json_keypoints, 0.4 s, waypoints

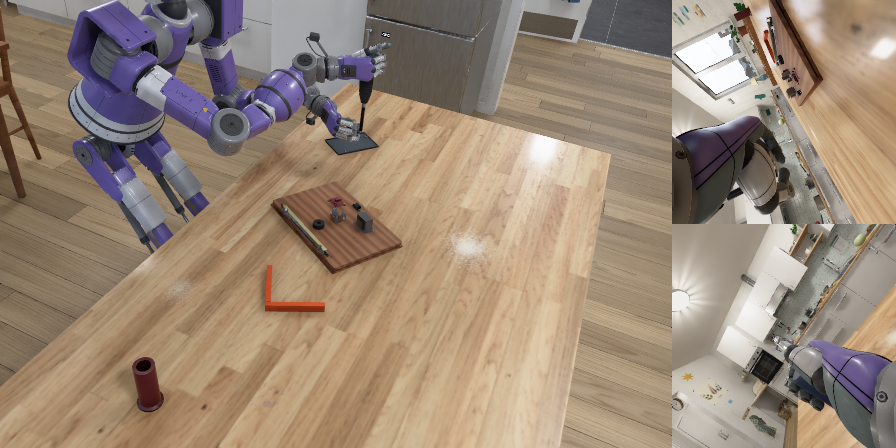R 580 268 1112, 34 94 7, 94 -35 4, 0, tips 66 95 80, 21 38 78, 5 36 76, -11 34 74. L 569 211 888, 94 28 -19, -29 96 -2, 1, tips 17 -35 106, 19 -59 108, 7 -44 74, -10 -40 66. Base. Camera 1054 -1205 1717, -28 74 -62, 91 41 8
{"right": {"points": [538.8, 155.5, 1102.6, 570.9, 271.2, 1111.2, 589.6, 264.3, 1111.9], "thumb": [65.7, 95.0, 80.0], "index": [21.5, 38.4, 78.2], "middle": [4.9, 36.1, 76.0], "ring": [-11.3, 34.2, 74.0]}, "left": {"points": [456.3, 176.8, 910.9, 566.1, 220.8, 887.9, 572.3, 200.4, 888.4], "thumb": [17.3, -35.0, 106.0], "index": [18.6, -59.1, 107.7], "middle": [6.7, -43.6, 73.9], "ring": [-10.0, -40.0, 65.7]}, "base": [0.0, 0.0, 0.000]}

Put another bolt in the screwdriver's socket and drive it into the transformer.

{"right": {"points": [542.8, 143.5, 1112.8, 577.9, 258.4, 1120.4, 596.4, 251.0, 1121.2], "thumb": [64.2, 95.3, 80.1], "index": [21.8, 39.6, 71.4], "middle": [5.6, 38.1, 69.0], "ring": [-11.5, 35.4, 69.2]}, "left": {"points": [444.2, 186.6, 923.0, 548.4, 233.6, 884.8, 555.8, 213.3, 886.1], "thumb": [17.3, -35.1, 106.0], "index": [19.1, -58.9, 107.6], "middle": [6.7, -43.6, 74.1], "ring": [-10.5, -39.8, 66.1]}, "base": [-0.1, -0.1, 0.000]}
